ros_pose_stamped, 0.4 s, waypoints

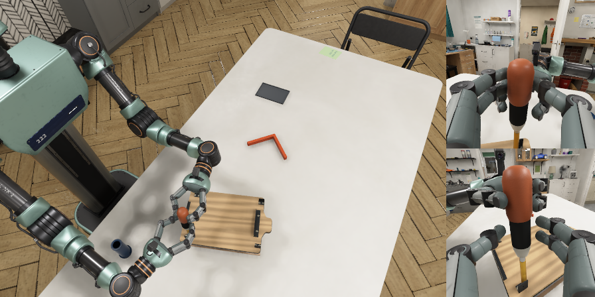R 646 -50 209, 12 99 -6, 99 -12 2, 41, tips 0 -30 145, 12 28 146, -12 28 146. L 645 -38 252, 22 -98 5, -98 -22 0, 26, tips 0 21 144, 12 -22 146, -12 -22 146. Base. Camera 949 -234 1088, -32 46 -83, 86 51 -5
right_pose: {position: {x: 0.6455, y: -0.0497, z: 0.2092}, orientation: {x: -0.542, y: -0.487, z: -0.517, w: 0.450}}
right_gripper: {position: 0.0407}
right_thumb: {thumb_x: 0.0000, thumb_y: -0.0295, thumb_z: 0.1453}
right_index: {index_x: 0.0115, index_y: 0.0282, index_z: 0.1463}
right_middle: {middle_x: -0.0115, middle_y: 0.0284, middle_z: 0.1463}
left_pose: {position: {x: 0.6446, y: -0.0380, z: 0.2524}, orientation: {x: 0.538, y: -0.430, z: 0.564, w: 0.455}}
left_gripper: {position: 0.0261}
left_thumb: {thumb_x: 0.0000, thumb_y: 0.0213, thumb_z: 0.1443}
left_index: {index_x: 0.0115, index_y: -0.0217, index_z: 0.1460}
left_middle: {middle_x: -0.0115, middle_y: -0.0220, middle_z: 0.1459}
base: {forward: 0.0000, left: 0.0000, turn_left: 0.000}

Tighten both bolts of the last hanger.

right_pose: {position: {x: 0.6449, y: -0.0499, z: 0.2128}, orientation: {x: -0.542, y: -0.487, z: -0.517, w: 0.450}}
right_gripper: {position: 0.0431}
right_thumb: {thumb_x: 0.0000, thumb_y: -0.0307, thumb_z: 0.1452}
right_index: {index_x: 0.0115, index_y: 0.0295, index_z: 0.1463}
right_middle: {middle_x: -0.0115, middle_y: 0.0297, middle_z: 0.1462}
left_pose: {position: {x: 0.6439, y: -0.0381, z: 0.2575}, orientation: {x: 0.538, y: -0.430, z: 0.564, w: 0.456}}
left_gripper: {position: 0.0113}
left_thumb: {thumb_x: 0.0000, thumb_y: -0.0094, thumb_z: 0.1286}
left_index: {index_x: 0.0115, index_y: 0.0052, index_z: 0.1341}
left_middle: {middle_x: -0.0115, middle_y: 0.0043, middle_z: 0.1353}
